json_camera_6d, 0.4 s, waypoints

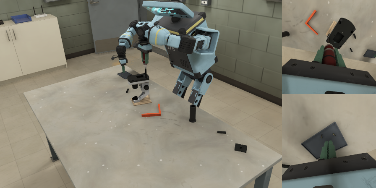R -160 -211 2391, 8 89 45, -25 -42 87, 2. L 28 -227 1779, 6 87 48, -55 -38 75, 31. Base. Camera 983, -6 -88 -48
{"right": {"position": [-0.160, -0.211, 2.391], "rotation": [-0.964, 0.185, -0.193, -0.255, -0.418, 0.872], "gripper": 0.002}, "left": {"position": [0.028, -0.227, 1.779], "rotation": [-0.834, 0.307, -0.458, -0.548, -0.377, 0.746], "gripper": 0.031}, "base": [0.000, 0.000, 0.000]}

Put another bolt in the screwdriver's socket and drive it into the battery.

{"right": {"position": [-0.148, -0.207, 2.303], "rotation": [-0.977, 0.202, 0.064, 0.013, -0.246, 0.969], "gripper": 0.000}, "left": {"position": [0.012, -0.271, 1.776], "rotation": [-0.835, 0.308, -0.456, -0.547, -0.376, 0.748], "gripper": 0.021}, "base": [0.000, 0.000, 0.000]}
